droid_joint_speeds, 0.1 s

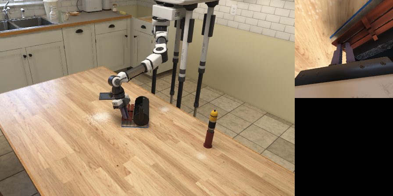R joints -51 82 101 58 109 85 63, 819 321 56, -9 32 -94, -96 -30 0, 11. Torso joints 687. Base. Camera 1571 1298 891, -60 -63 -50, -74 67 4

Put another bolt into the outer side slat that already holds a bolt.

[0.00, 0.00, 0.00, 0.00, 0.00, 0.00, 0.00, 0.90, 0.000, 0.000, 0.000, 0.00]
